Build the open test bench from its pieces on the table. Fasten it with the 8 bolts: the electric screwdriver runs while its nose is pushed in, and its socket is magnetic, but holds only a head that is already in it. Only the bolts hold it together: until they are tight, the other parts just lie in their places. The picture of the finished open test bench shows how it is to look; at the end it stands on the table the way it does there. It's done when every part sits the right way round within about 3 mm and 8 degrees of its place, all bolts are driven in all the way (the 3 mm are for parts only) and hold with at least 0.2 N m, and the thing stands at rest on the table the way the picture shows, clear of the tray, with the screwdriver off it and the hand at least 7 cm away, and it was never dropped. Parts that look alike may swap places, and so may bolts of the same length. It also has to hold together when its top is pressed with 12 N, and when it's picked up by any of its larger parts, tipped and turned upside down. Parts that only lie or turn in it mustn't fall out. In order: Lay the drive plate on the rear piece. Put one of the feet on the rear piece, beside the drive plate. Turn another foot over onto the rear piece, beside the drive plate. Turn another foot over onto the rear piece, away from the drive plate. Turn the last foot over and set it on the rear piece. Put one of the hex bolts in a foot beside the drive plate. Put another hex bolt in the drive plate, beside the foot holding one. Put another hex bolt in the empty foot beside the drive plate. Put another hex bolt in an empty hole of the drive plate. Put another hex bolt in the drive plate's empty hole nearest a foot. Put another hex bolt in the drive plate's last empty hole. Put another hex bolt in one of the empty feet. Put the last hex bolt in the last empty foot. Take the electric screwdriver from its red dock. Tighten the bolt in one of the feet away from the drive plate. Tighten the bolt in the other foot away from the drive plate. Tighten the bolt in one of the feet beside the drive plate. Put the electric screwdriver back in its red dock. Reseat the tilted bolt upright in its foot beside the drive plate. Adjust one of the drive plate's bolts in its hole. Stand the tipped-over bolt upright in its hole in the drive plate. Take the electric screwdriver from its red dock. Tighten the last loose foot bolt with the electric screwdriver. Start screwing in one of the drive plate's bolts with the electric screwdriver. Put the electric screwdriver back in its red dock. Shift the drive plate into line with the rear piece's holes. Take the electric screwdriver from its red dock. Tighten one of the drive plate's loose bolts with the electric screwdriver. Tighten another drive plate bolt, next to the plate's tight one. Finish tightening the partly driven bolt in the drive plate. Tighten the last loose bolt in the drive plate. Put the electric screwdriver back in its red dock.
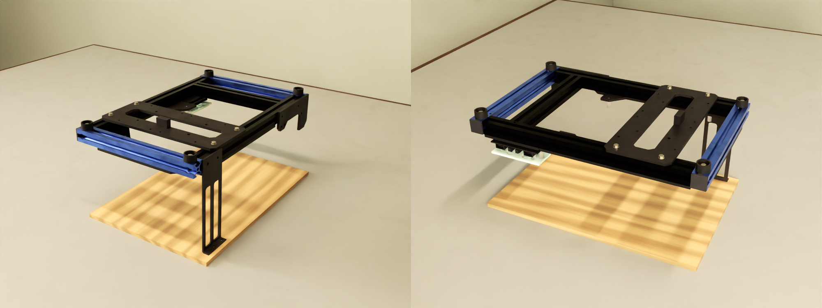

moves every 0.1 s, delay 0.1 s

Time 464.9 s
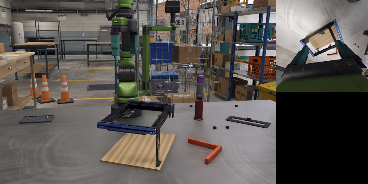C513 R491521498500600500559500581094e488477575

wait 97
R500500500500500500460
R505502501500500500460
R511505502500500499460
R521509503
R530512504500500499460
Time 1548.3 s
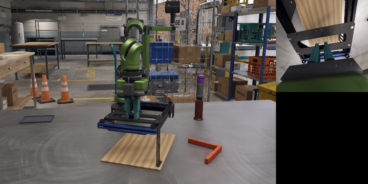C513 R498571462500600500596500471017e499496538

hold
hold
hold
hold
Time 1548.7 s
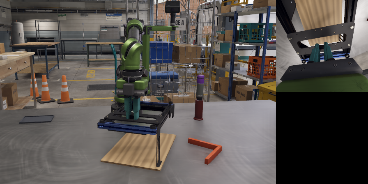C513 R498571462500600500596500471017e499496538

hold
hold
hold
hold
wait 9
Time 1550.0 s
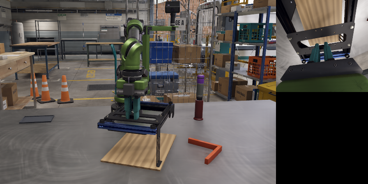C513 R498571462500600500596500471017e499496538

hold
hold
hold
hold
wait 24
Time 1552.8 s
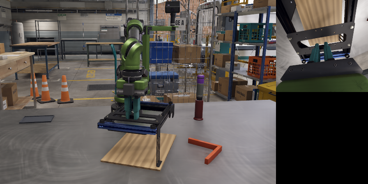C513 R498571462500600500596500471017e499496538

hold
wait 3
R500501500500500500515
R500501500500500500513
hold
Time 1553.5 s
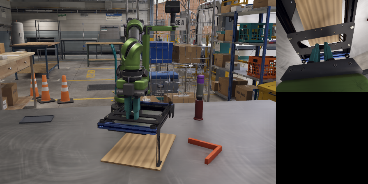C513 R498572462500600500596500471017e499496538

hold
hold
R500500500
hold
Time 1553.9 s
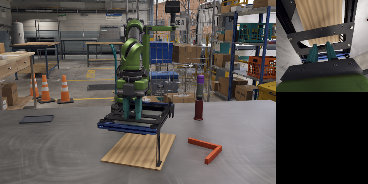C513 R498572462500600500596500471030e499496538

hold
hold
hold
hold
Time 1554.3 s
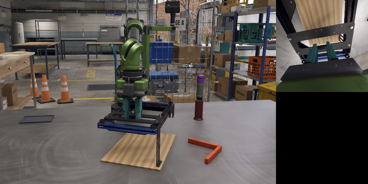C513 R498572462500600500596500471030e499496538

hold
hold
hold
hold
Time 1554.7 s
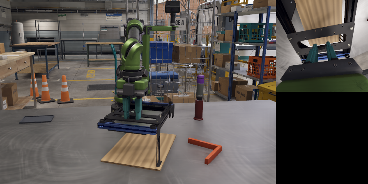C513 R498572462500600500596500471030e499496538

hold
hold
hold
hold
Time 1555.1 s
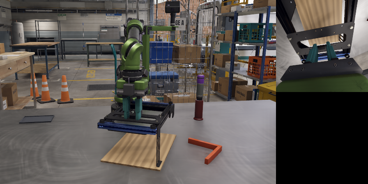C513 R498572462500600500596500471030e499496538

hold
hold
hold
hold
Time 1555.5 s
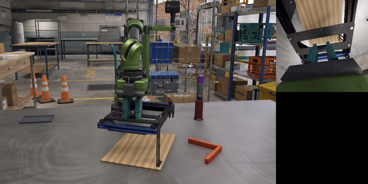C513 R498572462500600500596500471030e499496538

hold
hold
hold
hold
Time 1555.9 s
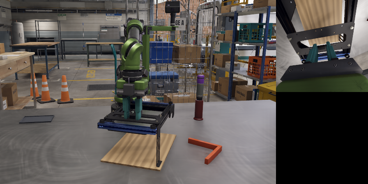C513 R498572462500600500596500471030e499496538

hold
hold
hold
hold
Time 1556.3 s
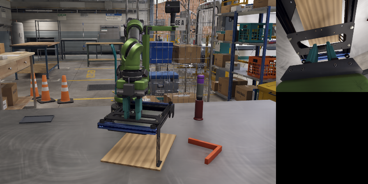C513 R498572462500600500596500471030e499496538

hold
hold
hold
hold
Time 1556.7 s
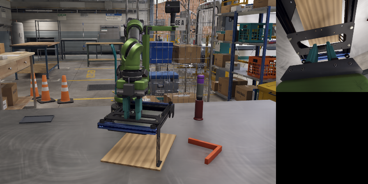C513 R498572462500600500596500471030e499496538

hold
hold
hold
hold
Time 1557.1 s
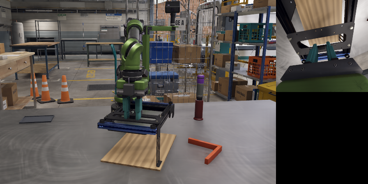C513 R498572462500600500596500471030e499496538

hold
hold
hold
hold
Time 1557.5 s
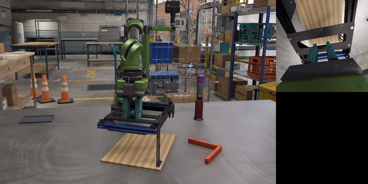C513 R498572462500600500596500471030e499496538

hold
hold
hold
hold
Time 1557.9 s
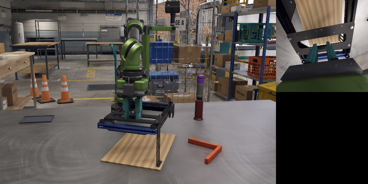C513 R498572462500600500596500471030e499496538

hold
hold
hold
hold
